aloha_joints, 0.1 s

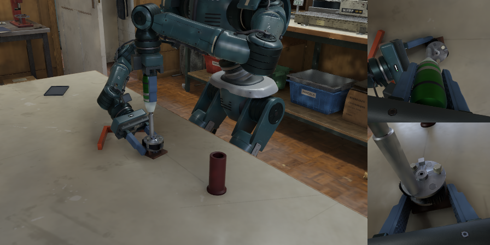R joints 53 2 -74 58 -71 50 -73, 451 187 15, -18 85 -50, 98 20 0, 55. L joints 77 43 -69 106 -96 104 46, 442 182 170, -1 0 -100, 26 97 0, 37. Torso joints 339. Base. Camera 926 1011 499, -54 -75 -40, -81 58 0
[1.342, 0.750, -1.201, 1.858, -1.671, 1.819, 0.801, 0.34, 0.931, 0.031, -1.291, 1.021, -1.244, 0.866, -1.282, 0.50, 0.339, 0.000, 0.000, 0.000]

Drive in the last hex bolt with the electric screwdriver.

[1.330, 0.754, -1.205, 1.858, -1.678, 1.807, 0.795, 0.25, 0.932, 0.030, -1.291, 1.020, -1.244, 0.867, -1.283, 0.41, 0.339, 0.000, 0.000, 0.000]
